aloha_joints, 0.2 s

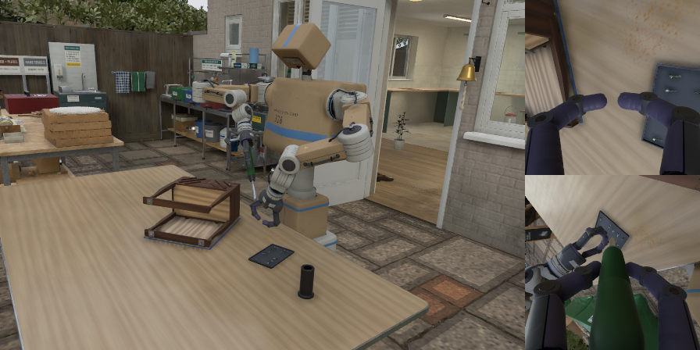R joints 92 18 -93 130 -55 -26 -34, 300 27 263, 22 61 -77, -59 -54 -60, 23, tips 0 -19 145, 0 20 146. L joints 72 48 -97 102 -48 3 75, 350 181 98, -1 -51 -86, -44 78 -45, 10, tips 0 14 130, 0 -13 131. Torso joints 553. Base. Camera 1124 1257 654, -56 -78 -28, -82 57 4
[1.250, 0.836, -1.695, 1.787, -0.840, 0.051, 1.313, 0.08, 0.000, 0.014, 0.130, 0.000, -0.013, 0.131, 1.612, 0.319, -1.621, 2.277, -0.965, -0.454, -0.586, 0.18, 0.000, -0.019, 0.145, 0.000, 0.020, 0.146, 0.553, 0.000, 0.000, 0.000]

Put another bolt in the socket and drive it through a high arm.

[1.317, 0.785, -1.784, 1.768, -0.861, 0.011, 1.063, 0.08, 0.000, 0.014, 0.130, 0.000, -0.014, 0.131, 1.737, 0.276, -1.585, 2.214, -1.066, -0.256, -0.483, 0.06, 0.000, 0.008, 0.132, 0.000, -0.021, 0.123, 0.553, 0.000, 0.000, 0.000]
